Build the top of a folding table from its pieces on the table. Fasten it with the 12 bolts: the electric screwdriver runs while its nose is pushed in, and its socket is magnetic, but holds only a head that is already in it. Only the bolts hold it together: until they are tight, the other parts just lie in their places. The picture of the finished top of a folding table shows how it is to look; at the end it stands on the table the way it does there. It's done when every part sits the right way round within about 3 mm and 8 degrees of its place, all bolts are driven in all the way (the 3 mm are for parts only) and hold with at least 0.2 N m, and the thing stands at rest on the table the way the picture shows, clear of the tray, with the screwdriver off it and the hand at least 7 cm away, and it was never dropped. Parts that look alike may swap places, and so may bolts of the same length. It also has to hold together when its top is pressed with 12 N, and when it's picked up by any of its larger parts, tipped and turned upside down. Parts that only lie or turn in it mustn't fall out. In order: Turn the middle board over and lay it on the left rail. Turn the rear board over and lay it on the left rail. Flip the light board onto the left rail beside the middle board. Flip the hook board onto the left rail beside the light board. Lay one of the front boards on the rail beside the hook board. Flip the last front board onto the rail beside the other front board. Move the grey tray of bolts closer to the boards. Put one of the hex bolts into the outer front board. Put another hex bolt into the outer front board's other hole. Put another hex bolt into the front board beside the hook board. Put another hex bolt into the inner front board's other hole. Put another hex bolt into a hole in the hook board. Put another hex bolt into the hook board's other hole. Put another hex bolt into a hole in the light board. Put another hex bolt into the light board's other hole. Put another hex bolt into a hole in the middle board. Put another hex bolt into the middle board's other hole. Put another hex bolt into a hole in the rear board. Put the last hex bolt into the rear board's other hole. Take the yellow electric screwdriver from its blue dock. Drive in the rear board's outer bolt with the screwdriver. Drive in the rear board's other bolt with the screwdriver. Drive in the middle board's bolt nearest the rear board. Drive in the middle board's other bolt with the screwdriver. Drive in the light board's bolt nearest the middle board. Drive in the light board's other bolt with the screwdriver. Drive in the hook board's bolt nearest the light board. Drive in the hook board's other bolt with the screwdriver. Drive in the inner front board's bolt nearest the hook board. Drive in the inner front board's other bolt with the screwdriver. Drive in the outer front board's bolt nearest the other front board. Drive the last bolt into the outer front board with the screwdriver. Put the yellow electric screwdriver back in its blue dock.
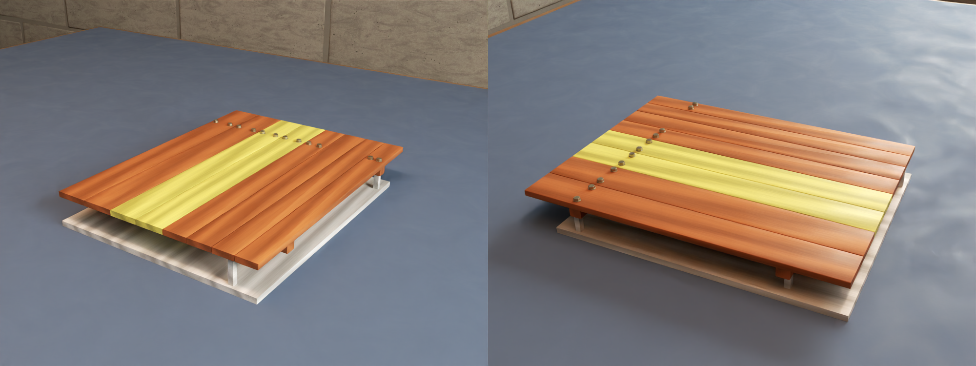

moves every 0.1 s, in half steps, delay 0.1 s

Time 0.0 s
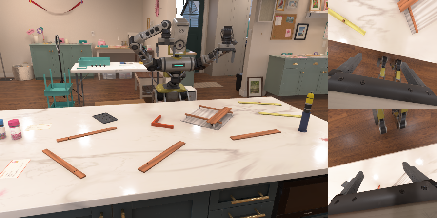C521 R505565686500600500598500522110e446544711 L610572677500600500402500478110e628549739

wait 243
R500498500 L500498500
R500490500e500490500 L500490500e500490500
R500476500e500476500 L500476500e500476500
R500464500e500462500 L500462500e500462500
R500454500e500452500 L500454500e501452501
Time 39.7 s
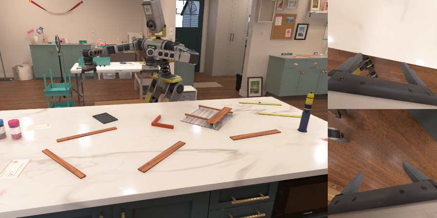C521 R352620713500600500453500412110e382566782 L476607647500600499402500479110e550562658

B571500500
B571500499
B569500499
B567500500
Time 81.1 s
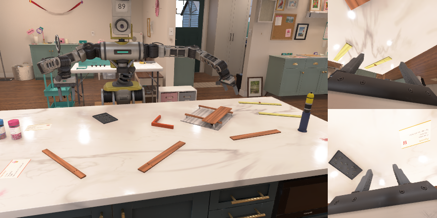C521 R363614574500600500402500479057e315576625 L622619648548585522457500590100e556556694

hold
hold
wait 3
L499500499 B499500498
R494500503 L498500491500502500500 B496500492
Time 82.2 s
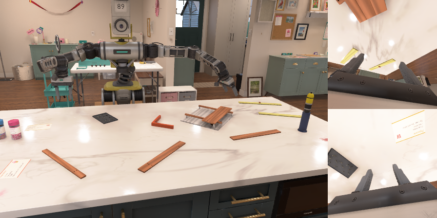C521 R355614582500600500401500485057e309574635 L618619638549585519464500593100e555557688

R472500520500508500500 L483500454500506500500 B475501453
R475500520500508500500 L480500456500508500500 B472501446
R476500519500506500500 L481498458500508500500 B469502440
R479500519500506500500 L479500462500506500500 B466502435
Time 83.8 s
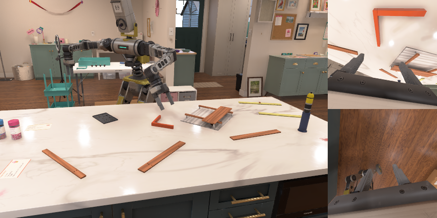C521 R307614746500600500431500572057e324559816 L504618563544585471555500583100e509557643

R499500484500496500500 L521502505500496500500 B465502433
R500500482500496500500 L527500506500496500500 B468502439
R500500479500496500500 L531500505500496500500 B471501444
R497500476501494501500 L535502503499496501500 B474501450
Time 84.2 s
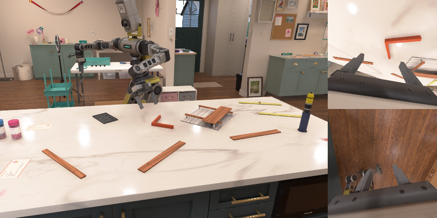C521 R319614781500600499445501584057e349563847 L479618565538585464569500572100e499557642

R496500474501494501500 L538500503499494501500 B478501458
R497500470500494500500 L544500504500494500500 B482501466
R495500467500494500500 L548502503501494499500 B486500473
R493500468501494499500 L548502503500492500500 B490500480
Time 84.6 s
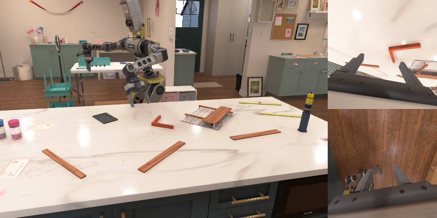C521 R330614799500600500454500589057e367569862 L469618569534585460576500565100e497556645

R493500468501492499500 L548500503500492500500 B494500489
R493500466500492500500 L551500503500494500500 B499500496
R495502467500494500500 L548502503500494500500 B505500500
R496502477500496500500 L534500502500494500500 B512500501
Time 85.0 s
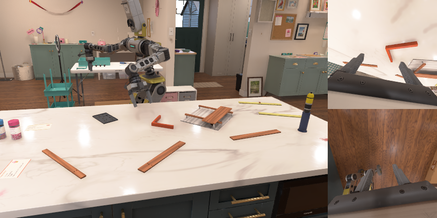C521 R332614798500600500452500588057e367573859 L475618570535585460575500566100e501556646

R496500487 L517500501 B520500500
R497500494500498500500 B527500500
L501502499 B534500500
B540500500
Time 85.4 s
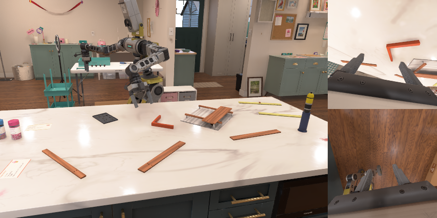C521 R323614789500600500450500586057e354575850 L472618566536585461573500568100e494556641

B546500500
B551500500
B556500500
B560500500
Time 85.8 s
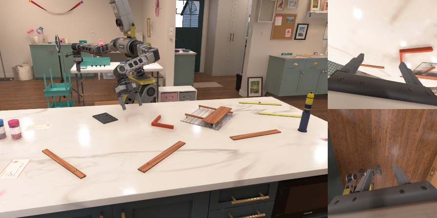C521 R308614780500600500450500586057e341575842 L457619557536585461573500568100e480556633

B564500500
B568500501
B570500501
B572500500
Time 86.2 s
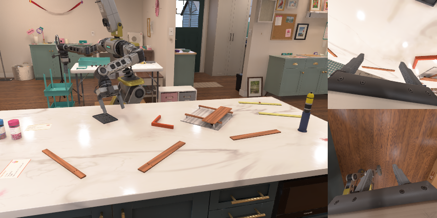C521 R284614766500600500449500586057e317575828 L433619543536585461573500568100e456556620

B572500500
B572500500
B572500500
B571500500
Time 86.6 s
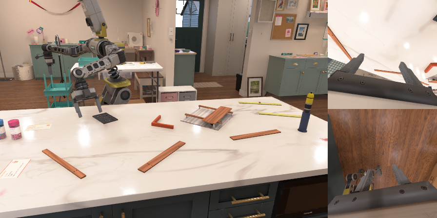C521 R257614751500600500449500586057e290575813 L406619527536585461573500568100e430556604

B569500501
L501500501 B566500501
L501498501 B562500500
B558500500
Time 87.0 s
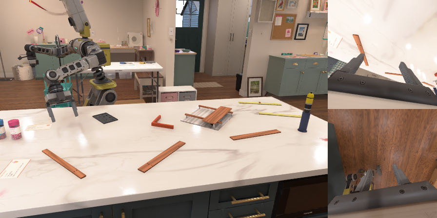C521 R228614733500600500449500586057e258575794 L378619510536585461573500568100e398556585

B554500500
L500500500 B549500500
B543500500
B537500500
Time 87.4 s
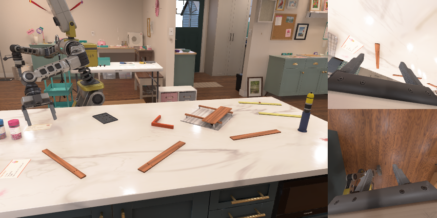C521 R210614723500600500449500586057e244575785 L360618500537585461573500568100e383556577

B530500500
B523500500
B516500500
B509500500
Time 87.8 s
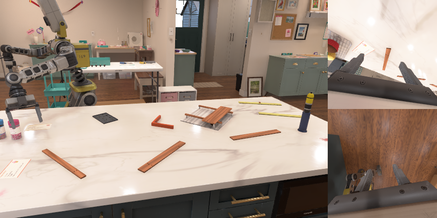C521 R198614716500600500449500586057e232575778 L348619493537585461573500568100e372556570

R500500497 L506500500 B505500505
R499500487500498500500 L521500503500496500500 B509500518
R495500467500492500500 L552500507500492500500 B517501533
R493500453500490500500 L569502511501490501500 B522501542
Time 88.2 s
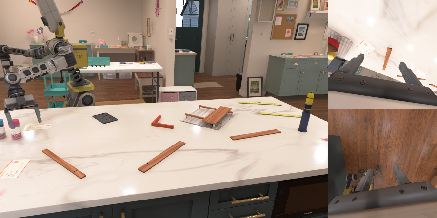C521 R195614711500600500447500585057e226576773 L351618492538585462571500571100e372556569

R496500460500492500500 L558502510501492501500 B520501538
R500500492500498500500 L514500504500498500500 B512500522
R500500530500506500500 L459498491500506500500
R500500548499510501500 L429498483500510500500
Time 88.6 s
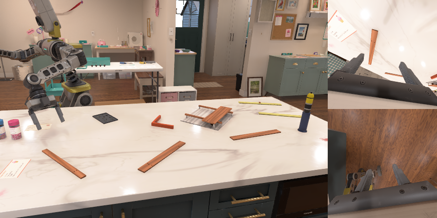C521 R187615686501600500435500576057e210577754 L374619493542585469559500580100e382555573

R502500541499508501500 L441498485499508499500
R503498521500504500500 L468500488499504499500
R501498507 L490502495500502500500
hold
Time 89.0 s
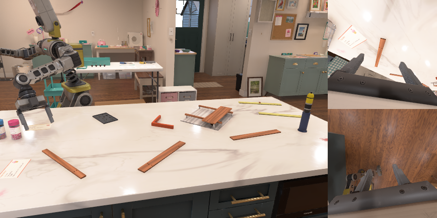C521 R187614694500600500439500579057e213575760 L363618491541585466564500577100e377556570

hold
hold
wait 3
L500506500
L500512500
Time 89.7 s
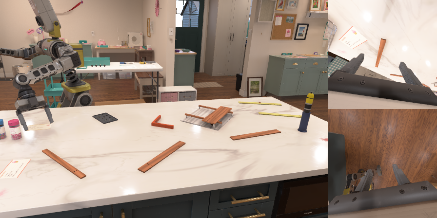C521 R187614694500600500439500579057e213575760 L363619491541585466564500577100e377556570

L501524499
L501534499
L501540499
L501540499
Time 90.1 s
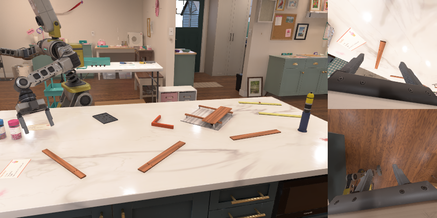C521 R187614694500600500439500579057e213575760 L364623491541585466564500577100e376557569

L501532499
L500522497
L499512499
hold
